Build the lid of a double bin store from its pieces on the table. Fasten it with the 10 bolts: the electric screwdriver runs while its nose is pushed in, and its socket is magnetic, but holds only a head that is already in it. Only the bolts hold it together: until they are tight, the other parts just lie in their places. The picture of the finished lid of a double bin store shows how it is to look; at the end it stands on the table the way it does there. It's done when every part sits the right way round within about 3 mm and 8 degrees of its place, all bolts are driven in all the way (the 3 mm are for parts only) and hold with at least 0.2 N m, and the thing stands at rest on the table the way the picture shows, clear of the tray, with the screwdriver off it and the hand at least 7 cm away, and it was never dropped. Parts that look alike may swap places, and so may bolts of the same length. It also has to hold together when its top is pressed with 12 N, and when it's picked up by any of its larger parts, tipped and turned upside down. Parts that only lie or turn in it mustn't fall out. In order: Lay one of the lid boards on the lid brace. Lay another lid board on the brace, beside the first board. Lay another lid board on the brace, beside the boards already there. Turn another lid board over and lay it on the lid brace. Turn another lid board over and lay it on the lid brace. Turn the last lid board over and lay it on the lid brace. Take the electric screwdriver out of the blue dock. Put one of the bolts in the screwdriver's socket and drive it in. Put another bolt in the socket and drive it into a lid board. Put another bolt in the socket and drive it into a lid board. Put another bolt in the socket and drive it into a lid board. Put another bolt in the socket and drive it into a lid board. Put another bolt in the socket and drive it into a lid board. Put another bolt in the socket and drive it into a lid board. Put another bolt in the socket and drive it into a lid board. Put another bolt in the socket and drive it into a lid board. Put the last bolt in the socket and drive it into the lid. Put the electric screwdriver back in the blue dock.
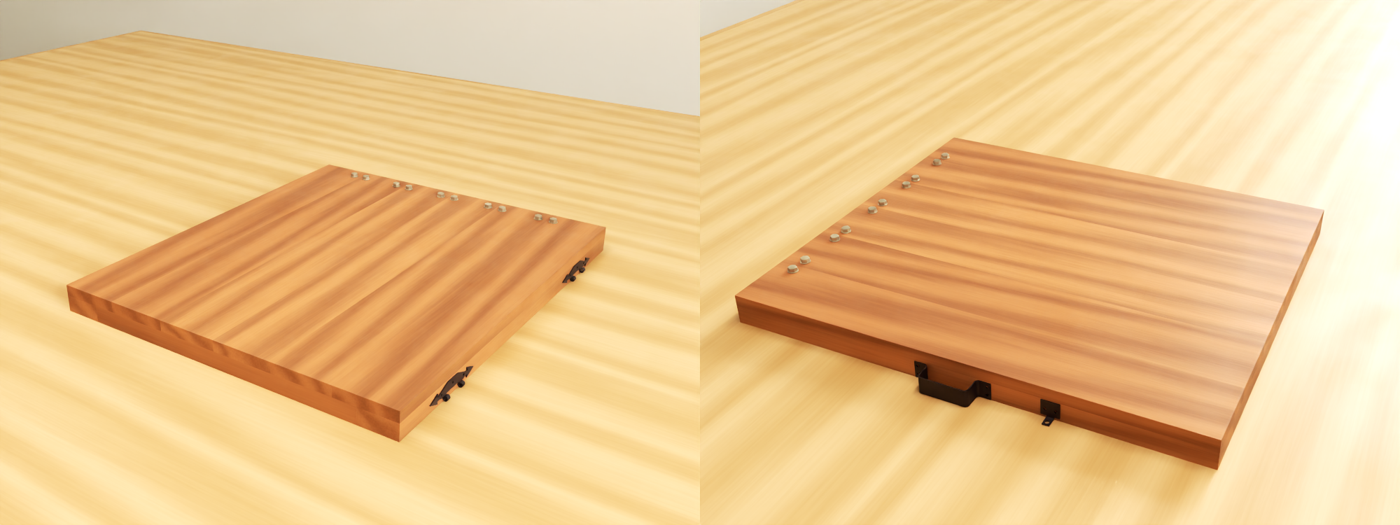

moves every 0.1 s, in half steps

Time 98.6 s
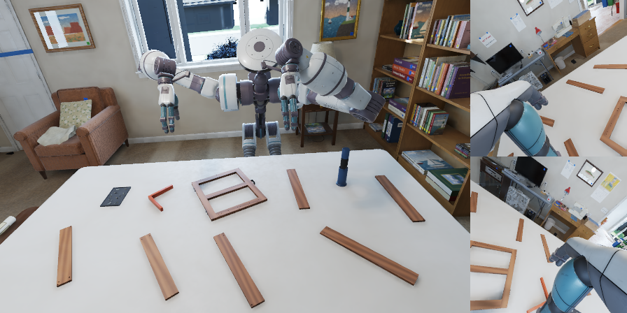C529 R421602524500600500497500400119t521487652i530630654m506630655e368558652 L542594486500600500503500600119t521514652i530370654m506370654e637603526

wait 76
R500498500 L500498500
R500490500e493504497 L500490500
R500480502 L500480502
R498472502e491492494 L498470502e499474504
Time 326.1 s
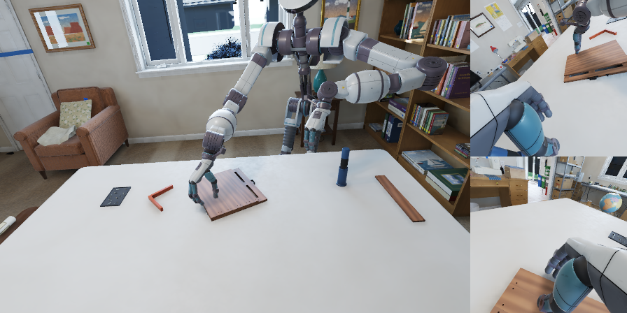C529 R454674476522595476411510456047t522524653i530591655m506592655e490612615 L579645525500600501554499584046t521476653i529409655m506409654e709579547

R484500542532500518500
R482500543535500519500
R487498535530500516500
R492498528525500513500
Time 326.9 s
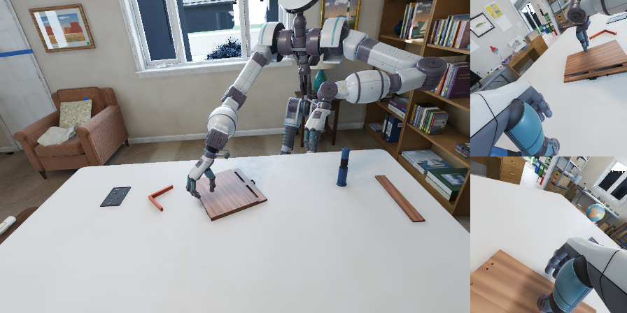C529 R449675488507600502409507459047t522524653i530591655m506592655e489607612 L579645525500600501554499584046t521476653i529409655m506409654e709579547

hold
hold
hold
R500500500
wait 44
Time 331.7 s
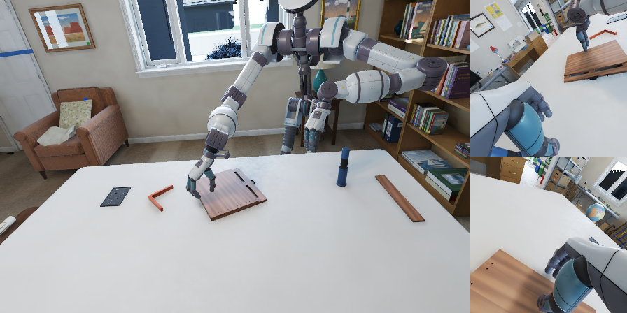C529 R450675488507600503409508459047t522524653i530591655m506592655e489607611 L579645525500600501554499584046t521476653i529409655m506409654e709579547

Le501508504
Le502524512
Le503534516
Le503538516
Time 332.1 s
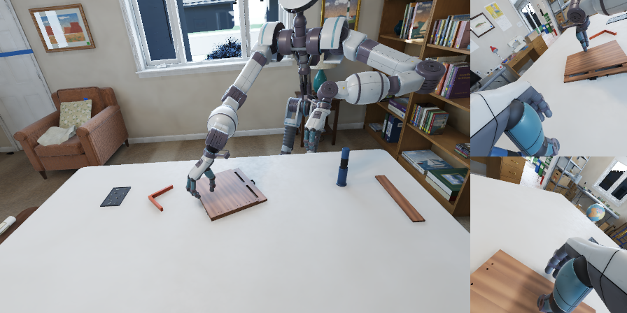C529 R450675488507600503409508459047t522524653i530591655m506592655e489606611 L579645525500600501554499584046t521476653i529409655m506409654e710583549

Le501540516
Le500542518
Le498542519
Le498544521
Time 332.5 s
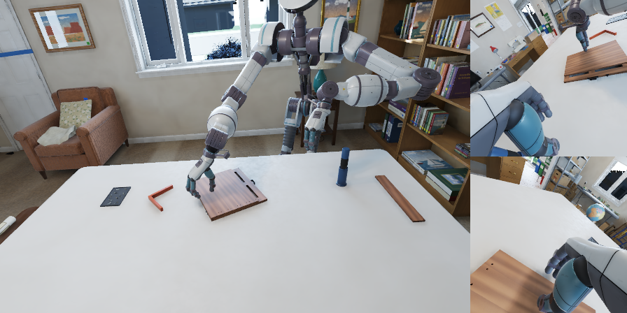C529 R449675488507600503409508459047t522524653i530591655m506592655e489607611 L579645525500600501554499584046t521476653i529409655m506409654e710592553

Le496546521
Le495548524
Le493552526
Le491554526
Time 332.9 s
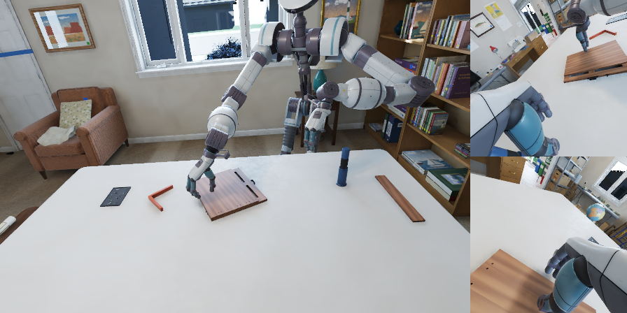C529 R450675488507600503409508459047t522524653i530591655m506592655e489607611 L579645525500600501554499584046t521476653i529409655m506409654e709602558

Le488554529
Le484558532
Le483558534
Le479562535
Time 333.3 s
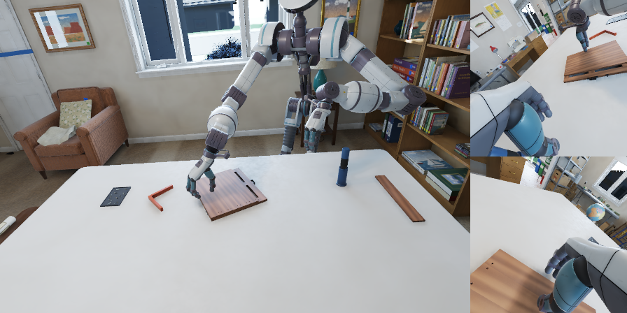C529 R450675488507600503409508459047t522524653i530591655m506592655e489607611 L579645525500600501554499584046t521476653i529409655m506409654e706614565

Le475562538
Le471564539
Le468562542
Le462564543
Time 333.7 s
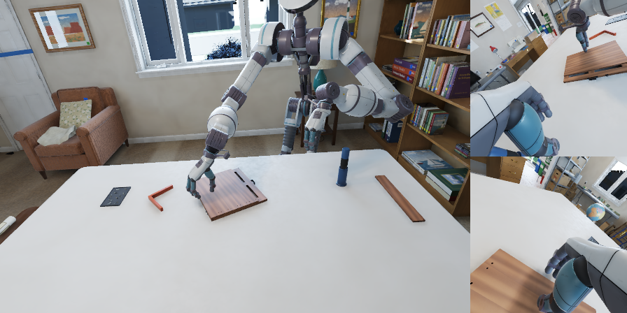C529 R450675488507600503409508459047t522524653i530591655m506592655e489607611 L579645525500600501554499584046t521476653i529409655m506409654e700628573

Le460560543
Le470544533
hold
hold
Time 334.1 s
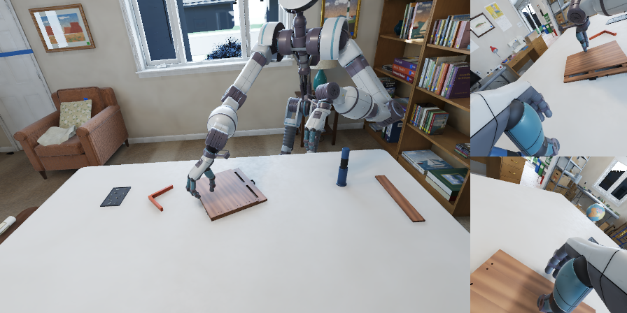C529 R449675488507600503409508459047t522524653i530591655m506592655e489607611 L579645525500600501554500584046t521476653i529409655m506409654e694637580

hold
hold
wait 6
R500496502 L502496500
R501490504 L502488498
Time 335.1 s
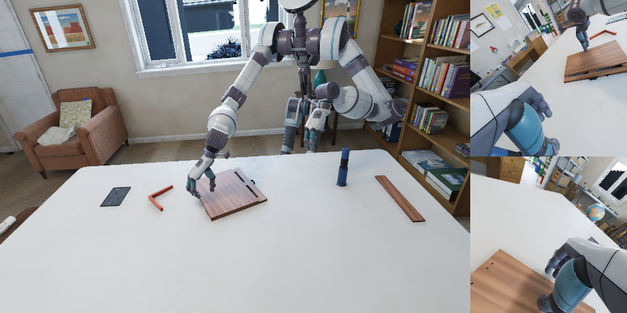C529 R450674488507600503409508459047t522524653i530591655m506592655e489607612 L579644525500600501554499584046t521476653i529409655m506409654e694636580

R501478512500496500500 L509476494500502500500
R501468522498494500500 L518466488500506500500
R498460537498490500500 L530456479500510500500
R499454551500484500500 L543448471500514500500
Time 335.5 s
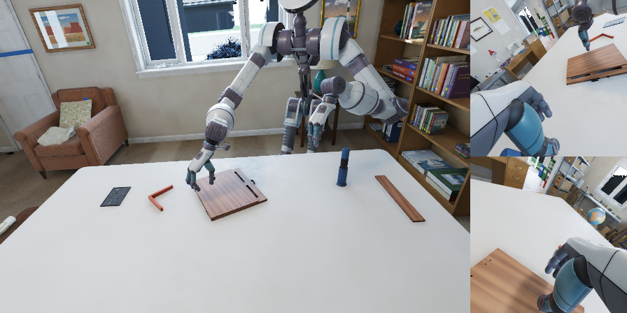C529 R449667494506600502412506453047t522524653i530591655m506592655e483611619 L584636522500600500559500581046t521476653i529409655m506409654e697632577

R499452564500480500500e439522580 L559446461500518500500
R501454573498476500500 L570452453502520500500
R501460582498474500500 L577464447502522500500
R499464584500472500500 L582472442500522500500e566446511
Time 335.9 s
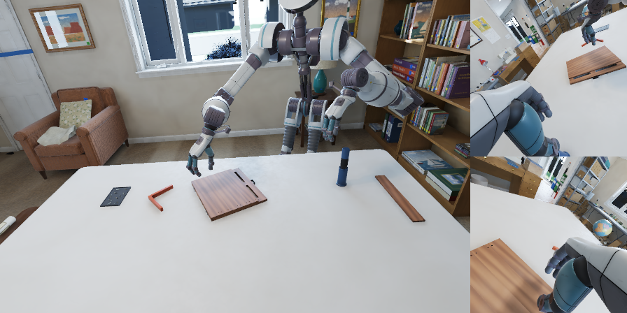C529 R449657510503600501422503438047t522524653i530591655m506592655e470616639 L599627511500600500571499571046t521476653i529409655m506409654e711619575

R500466586500472500500 L586482443500522500500
R500468586500474500500e449498597 L586492443500524500500
R500472588500474500500 L584502443500524500500e539468520
R498474588500474500500 L584510443500522500500
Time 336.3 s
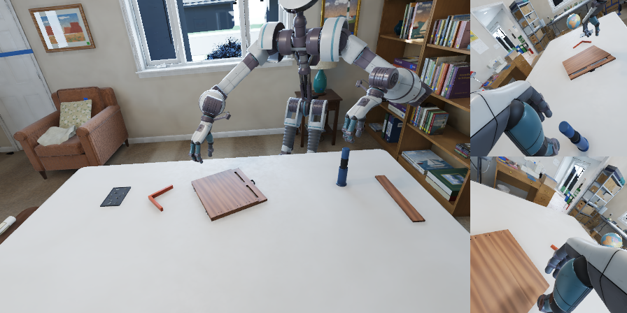C529 R449650529501600500436501424047t522524653i530591655m506592655e459616660 L618626499500600500582500557046t521476653i529409655m506409654e722610579

R497476584500476500500 L582520444502522500500
R499478580500480500500 L580528444502522498500
R500482566500486498500 L578538445500522498500e507494503
R499488553502490498500 L574546445500522498500
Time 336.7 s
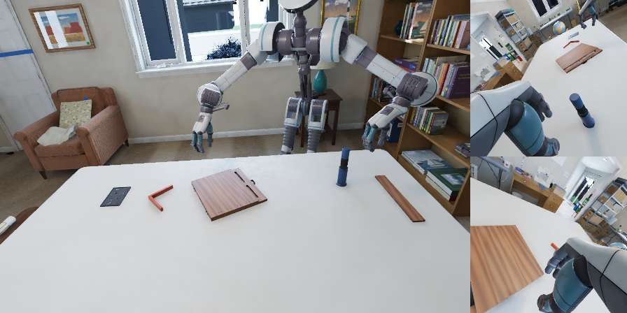C529 R449646545500600499446499416047t522524653i530591655m506592655e452614679 L635632487499600501591500542046t521476653i529409655m506409654e726607581

R499494535502494498500 L569556449500524498500
R498494521 L564562454500524498500
R500500510 L557574461500522500500
L550580467500522500500
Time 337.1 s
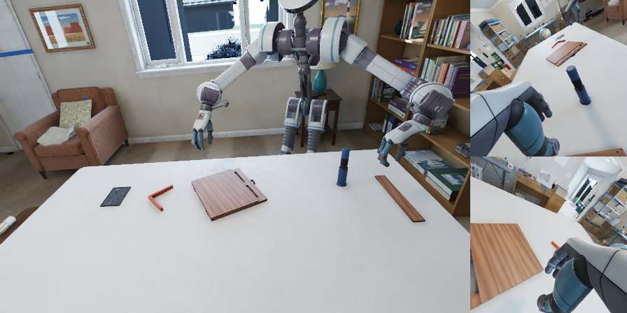C529 R449645549500600500448500415047t522524653i530591655m506592655e450613685 L649647478499600501597501525046t521476653i529409655m506409654e724608580

L541586473500522498500
L534588478500522498500
L525590484500520498500
L518586488498518498500
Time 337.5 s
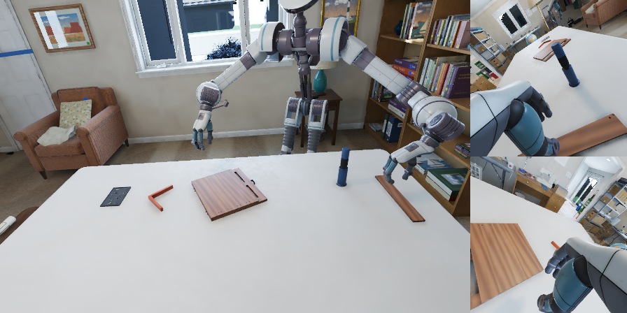C529 R449645549501600500448500415047t522524653i530591655m506592655e450613684 L656666474499600501600501509046t521476653i529409655m506409654e719613577

L510572492498512498500
L507558494500508498500
L504538499
L502522500500502498500
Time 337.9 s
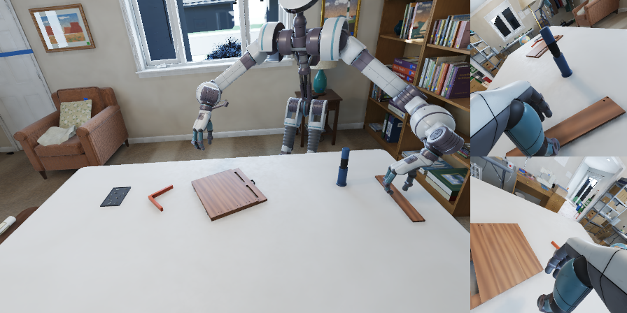C529 R449645549501600500448500415047t522524653i530591655m506592655e450613684 L657677473500600501600500503046t521476653i529409655m506408654e714616575

L500510500
hold
hold
hold
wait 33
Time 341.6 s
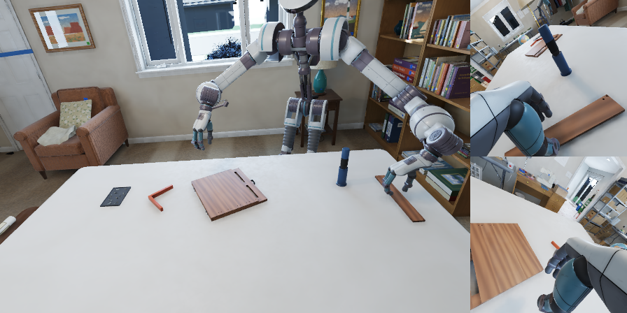C529 R449645549501600500448500415047t522524653i530591655m506592655e450613684 L657678473500600500600500503046t521476653i529409655m506409654e714617575

L504504499
L508510500500502500500
L508514500
L508518500i500502500m500501500
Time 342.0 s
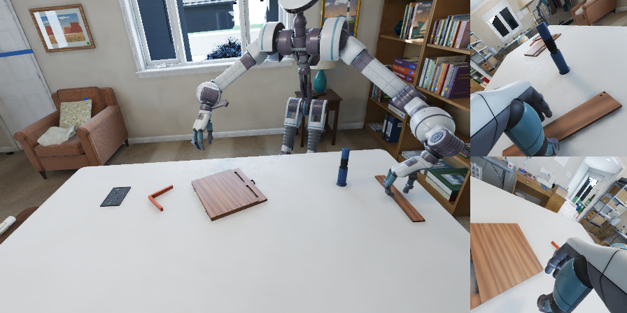C529 R449645549501600500448500415047t522524653i530591655m506592655e450613684 L659680473500600500600500502046t521476653i529409655m506409654e713617575

L506516499t500496500i500504500m500504500
L502514500t500495500i500504499m500502500
L500508500t501485498i500511498m500505499
L500504500t502476494i500516496m500508498
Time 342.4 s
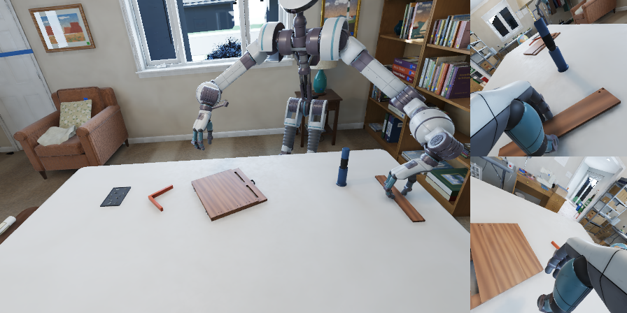C529 R449645549501600500448500415047t522524653i530591655m506592655e450613684 L659683473500600500600500502030t522466652i529417654m506413654e713618575

Lt501482495i500513497
Lt501487497i500511498m500506499
Lt501486496i500511497
L502504502t501485496i500512497m500506498
Lt501484495m500506498
L502504500500502500500t501483495i500512496m500507498
Lt502482494i500513496
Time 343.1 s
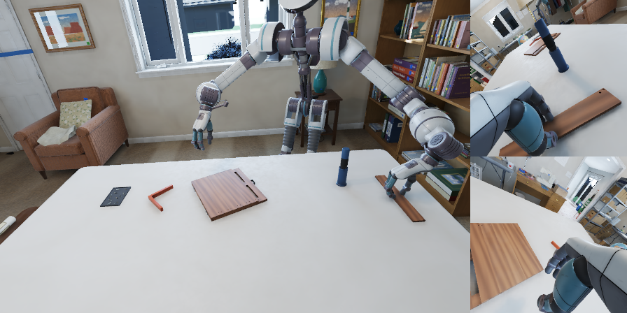C529 R449645549501600500448500415047t522524653i530591655m506592655e450613684 L659683473500600500600500502025t522463652i529420654m506415654e713618576

Lt502481494
Lt502480493i500514495m500508497
Lt502479493i500515495
Lt502478493
Lt502477492i500516495
Lm500509497
Lt502476491i500517494
Lt502475491
Li500518494
Lm500510497
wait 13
R504498499 L502500502
R508496500 L500494502
